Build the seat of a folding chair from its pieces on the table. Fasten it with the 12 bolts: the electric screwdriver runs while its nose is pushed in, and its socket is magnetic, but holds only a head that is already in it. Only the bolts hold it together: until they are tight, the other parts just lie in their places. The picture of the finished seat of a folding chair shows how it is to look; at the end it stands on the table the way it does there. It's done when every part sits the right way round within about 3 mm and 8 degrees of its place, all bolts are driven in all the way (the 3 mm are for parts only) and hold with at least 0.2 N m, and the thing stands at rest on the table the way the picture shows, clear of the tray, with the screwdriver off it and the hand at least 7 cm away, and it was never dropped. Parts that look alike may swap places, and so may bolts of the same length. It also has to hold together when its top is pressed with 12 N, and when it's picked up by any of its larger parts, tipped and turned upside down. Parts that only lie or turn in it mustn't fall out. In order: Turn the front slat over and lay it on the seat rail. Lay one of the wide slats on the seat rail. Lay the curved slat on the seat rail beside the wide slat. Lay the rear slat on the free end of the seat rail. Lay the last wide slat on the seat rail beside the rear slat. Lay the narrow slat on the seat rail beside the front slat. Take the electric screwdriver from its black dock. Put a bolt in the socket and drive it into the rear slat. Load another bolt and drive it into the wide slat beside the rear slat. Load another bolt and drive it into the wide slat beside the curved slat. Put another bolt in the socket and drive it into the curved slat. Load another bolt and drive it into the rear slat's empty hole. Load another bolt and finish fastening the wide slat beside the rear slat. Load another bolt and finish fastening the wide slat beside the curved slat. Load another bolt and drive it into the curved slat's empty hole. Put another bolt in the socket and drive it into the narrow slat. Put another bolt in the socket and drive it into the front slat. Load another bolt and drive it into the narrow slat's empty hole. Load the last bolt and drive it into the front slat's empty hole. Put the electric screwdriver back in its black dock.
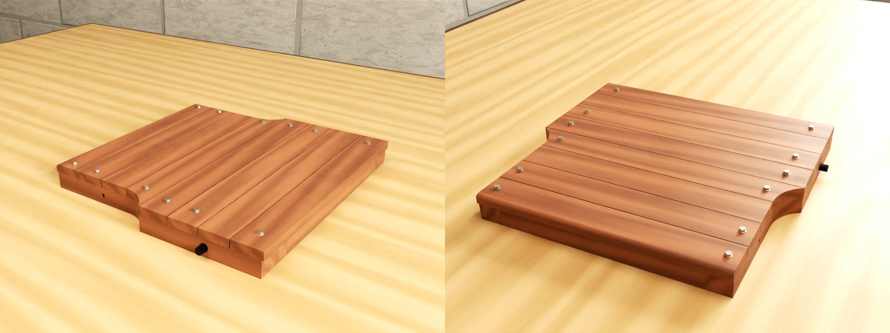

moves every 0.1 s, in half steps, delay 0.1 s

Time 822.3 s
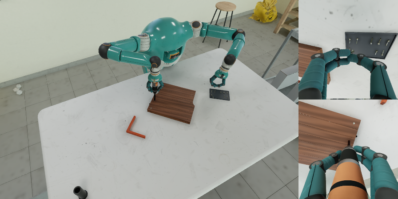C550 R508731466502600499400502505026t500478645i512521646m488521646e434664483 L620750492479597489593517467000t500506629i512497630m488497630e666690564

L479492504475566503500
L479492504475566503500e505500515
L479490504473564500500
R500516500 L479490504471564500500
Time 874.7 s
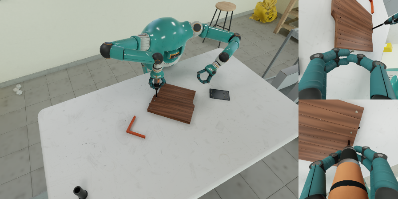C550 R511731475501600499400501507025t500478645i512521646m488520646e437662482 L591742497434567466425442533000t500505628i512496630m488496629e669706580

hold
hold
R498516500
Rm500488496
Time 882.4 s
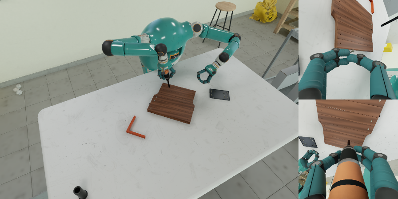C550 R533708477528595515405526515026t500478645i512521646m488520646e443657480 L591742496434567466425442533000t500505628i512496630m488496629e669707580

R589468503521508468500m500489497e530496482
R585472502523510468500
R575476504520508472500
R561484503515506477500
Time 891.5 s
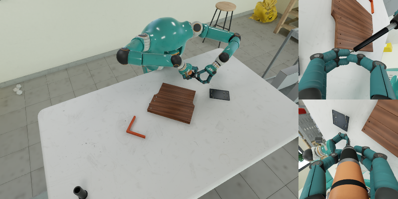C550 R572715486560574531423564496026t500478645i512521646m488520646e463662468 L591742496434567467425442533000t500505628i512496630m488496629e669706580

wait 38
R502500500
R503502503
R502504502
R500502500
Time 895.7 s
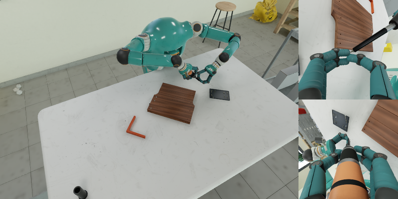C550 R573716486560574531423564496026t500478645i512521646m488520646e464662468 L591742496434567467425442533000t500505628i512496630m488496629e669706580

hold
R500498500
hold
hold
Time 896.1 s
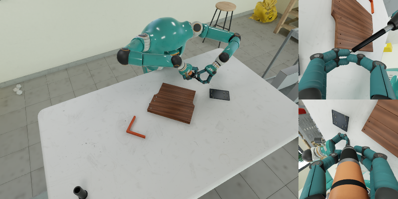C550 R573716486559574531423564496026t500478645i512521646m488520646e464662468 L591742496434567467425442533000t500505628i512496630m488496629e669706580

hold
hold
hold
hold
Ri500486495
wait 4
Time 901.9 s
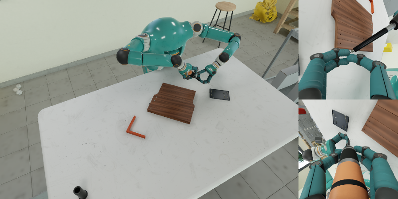C550 R572715486560574531423564496026t500478645i512521646m488520646e463662468 L591742496434567467425442533000t500505628i512496630m488496629e669706580

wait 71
R502502500
R504504501
R504504501
hold
Li500502500
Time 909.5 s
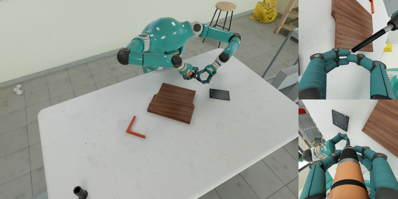C550 R573716486559574531423563496026t500478645i512521646m488520646e464663467 L591742496434567467425442533000t500505628i512496630m488496629e669706580

hold
Lm500501500
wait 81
Rt500515494
hold
hold
hold
hold
hold
hold
hold
hold
hold
hold
hold
hold
hold
hold
hold
hold
hold
hold
hold
hold
hold
hold
hold
hold
hold
hold
hold
hold
hold
hold
hold
hold
Lt500498499
Lt500500499i500500499m500500499
Lt500504500i500496500m500496500
Lt500508501i500492501m500492501
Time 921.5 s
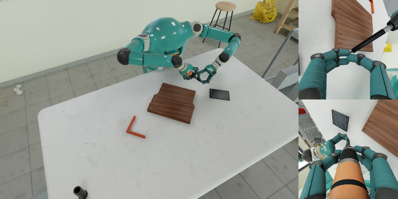C550 R573716486559574531423563496026t500478645i512521646m488520646e464663467 L591742496434567466425442533000t500506628i512496630m488495629e669706580

Lt500508501i500492501m500492501
Lt500505501
Li500497500
hold
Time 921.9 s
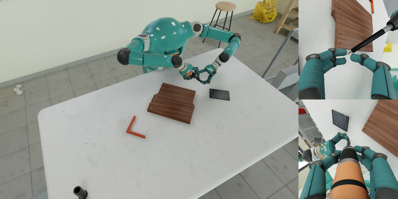C550 R573716486560574531423564496026t500478645i512521646m488520646e464663467 L591742496434567467425442533010t500514630i512487631m488487630e669706580

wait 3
R496496499 L503498503
R492494498500500502500 L507494504
R480492498499500506500 L520490504503500497500
R464490496496502511500 L534490503506500489500
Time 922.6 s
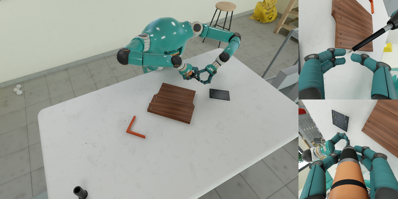C550 R572716486559575531422563496026t500478645i512521646m488520646e463662468 L592741497434567467425443533010t500514630i512487631m488487630e669705581

R444490496493504521500 L551496501509502477500
R423492496490506528500 L566504498513502466500
R411496495487508532500e459470528 L575514492519504459500
R405498496487510534500 L582526489523504452500
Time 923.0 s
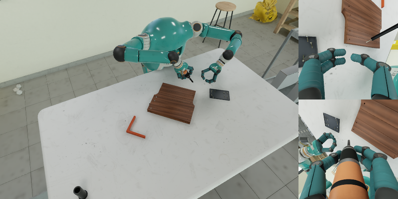C550 R558714485547585524413549495026t500478645i512521646m488520646e455657473 L605741497448581473415455529010t500514630i512487631m488487630e669699578

R402502497486510538500 L585534486524504448500
R400508499486510538500m500489496 L585540486526504448500
R402510497486510536500 L587544486526504448500
R403514495486510536500 L586546488523504450500
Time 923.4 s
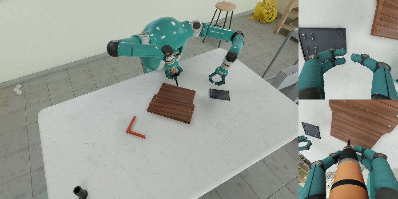C550 R536716484524596511403525499026t500478645i512521646m488520646e446655478 L624749494481598491405484527010t500514630i512487631m488487630e666696566

R415520494485508532500 L576548490520504455500
R433524496488508526500t500516494e483500513 L563552491518504463500
R455526499492506519500 L546552494514504472500
R475524501496502511500 L529546496508502481500
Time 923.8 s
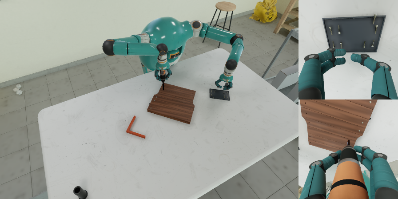C550 R519721483504600501400504504026t500478645i512521646m488520646e442656481 L640760493510599506405508529010t500514630i512487631m488487630e663699558

R488520499 L515534497504500489500
R496516501500500502500 L502528498501500496500
R500508500 L500518500
R500502500 L498510502
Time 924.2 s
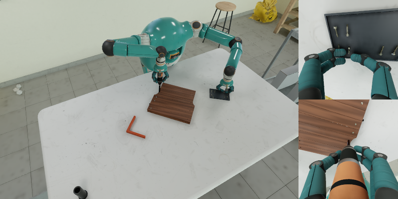C550 R517725483501600500400501504026t500478645i512521646m488520646e442657480 L643767492517598509405513529010t500514629i512487631m488487630e661701556

L500506500
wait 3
Lt500502502
hold
hold
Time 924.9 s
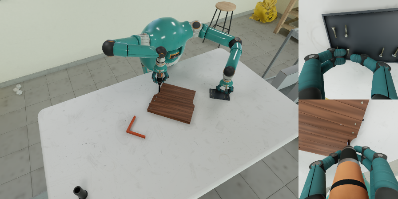C550 R516725482501600500400501504026t500478645i512521646m488520646e442657480 L643767492517598509405513529009t500513628i512487631m488487630e661701556

Lt500502503
hold
Lt500503503
hold
Lt500503503
hold
hold
Lt500503503
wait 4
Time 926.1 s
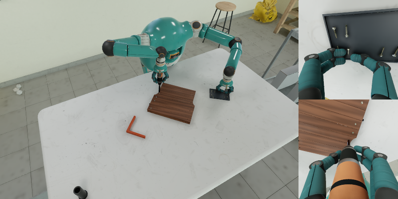C550 R516725483501600500400501504026t500478645i512521646m488520646e442657480 L643767492517598509405513529010t500514629i512487631m488487630e661701556

hold
Lt500504503
Lt500504504
hold
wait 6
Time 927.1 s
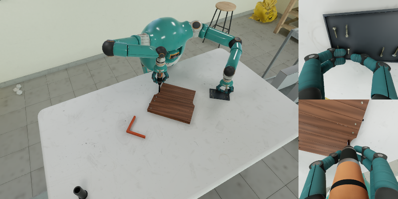C550 R516725483501600500400501504026t500478645i512521646m488520646e442657480 L643767492517598509405513529010t500514630i512487631m488487630e661701556

hold
hold
hold
hold
Lt500504503
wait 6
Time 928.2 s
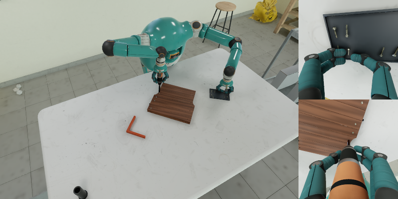C550 R516725483501600500400501504026t500478645i512521646m488520646e442657480 L643767492517598509405513529010t500514630i512487631m488487630e661701556

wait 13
Lt500504502
hold
hold
hold
Lt500503503
hold
hold
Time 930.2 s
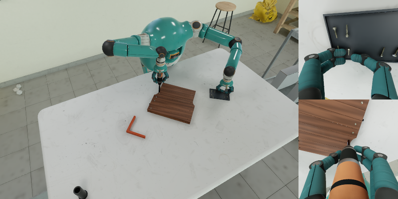C550 R516725482501600500400501504026t500478645i512521646m488520646e442657480 L643767492517598509405514529010t500514629i512487631m488487630e661701556

hold
Ri500485495
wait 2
R500500500 Lt500498502i500504500m500504500
R500504500 L500506500t500496501i500505500m500505500
R500510500 L502506498i500505500
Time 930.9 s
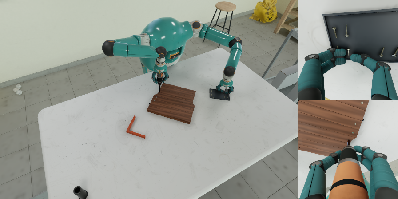C550 R516726483501600500400501504026t500478645i512521646m488520646e442657480 L643767492517598509405513529005t500512629i512490631m488490630e661701556

Ri500486495 Lt500496500i500505500m500505500
R500502500 Li500505500m500505500
Lt500497500
Lt500499500i500500501m500500501
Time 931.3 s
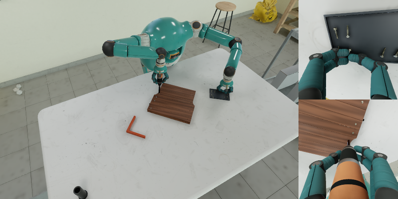C550 R516727482501600500400501504026t500478645i512521646m488520646e442657480 L644767492517598509405514529000t500508629i512495630m488495630e661701556

Lt500499499i500501500m500501500
Lt500497498i500503499m500502499
Lt500496498m500503499
Lt500498499i500502499m500502499
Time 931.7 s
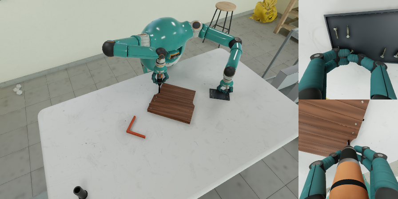C550 R516727482501600500400501504026t500478645i512521646m488520646e442657480 L644767492517598509405514529000t500507628i512496629m488496629e661701556

Lm500501500
hold
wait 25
R500502500 L498502502
R500506500 L498498502
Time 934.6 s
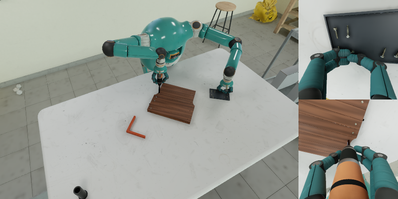C550 R516727482501600500400501504026t500478645i512521646m488520646e442657480 L644767492517598509405514529000t500506628i512496629m488497629e661701556

R502508500 L498492500
R502508502 L500486500
R500506502 L498476500
R500504500 L496466501500500502500
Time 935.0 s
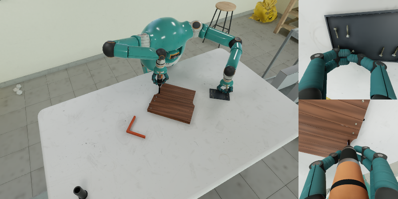C550 R516729483501600500400501504026t500478645i512521646m488520646e442658480 L644765492517598509405514529000t500506628i512496629m488496629e662700556

R500508500 L487460501497500505500
R500514500i500485495 L479458504496500511500
R500516500 L464458505491498521500
R500516500 L449460507486496528500
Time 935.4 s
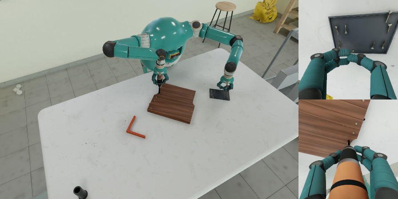C550 R517730483501600500400501504025t500478645i512521646m488520646e443658479 L640757492511599506405509529000t500506628i512496629m488496629e663697559

L435466508483496533500e515490534
R498516500t500517493i500486496 L427468507482498537500
L425472506481498539500
L425476508483496541500
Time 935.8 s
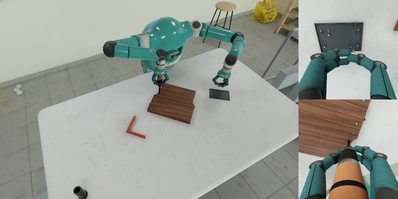C550 R517731483501600499400501504025t500478645i512521646m488520645e443658479 L627750494490599494404491527000t500506628i512496629m488496629e666695564

Rm500488496 L425480508482496543500
Rt500518493 L423484506481496543500
L423488504481496543500
R498516500 L423492504481498543500
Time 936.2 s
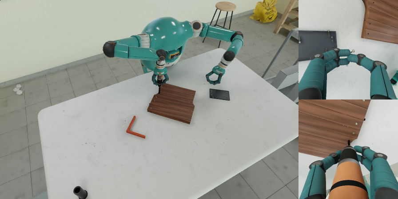C550 R517731483501600500400501504025t500478645i512521646m488520645e443658479 L607745496457588478411464528000t500506628i512497629m488496629e668700574

L433494506484498537500
L445494507487498532500i500501500
L458496503491498525500e501518516
L473498500493498515500
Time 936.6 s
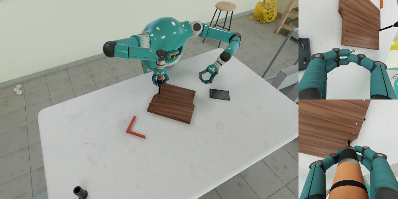C550 R517731483501600500400501504025t500478645i512521646m488520645e443658479 L593743497437571468423445531000t500506628i512497629m488496629e669706579

Rt500517493 L486500499496500507500
L496500499t500498499i500502499m500502499
R498516500 Lt500497499
Lt500497498i500503499m500503499
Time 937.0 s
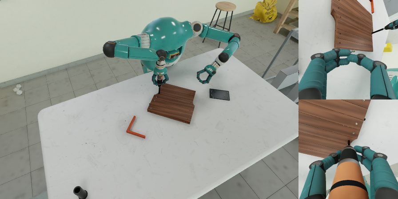C550 R517731483501600500400501504025t500478645i512521646m488520645e443658479 L591742497434567467425442533000t500506628i512497630m488497629e669707580

Lt500497498
Rt500518493
Lt500496498
hold
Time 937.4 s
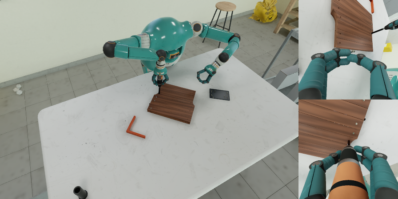C550 R517731483501600500400501504025t500478645i512521646m488520645e443659479 L591742497434567467425442533000t500506628i512497630m488497629e669707580

hold
hold
R498514500 Lt500497498
hold
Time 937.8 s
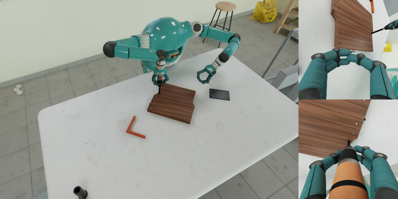C550 R517731483501600500400501504025t500478645i512521646m488520645e443659479 L591742497434567467425442533000t500505629i512497630m488497630e669707580

R500514500
R500516502t500517493
hold
R498516500
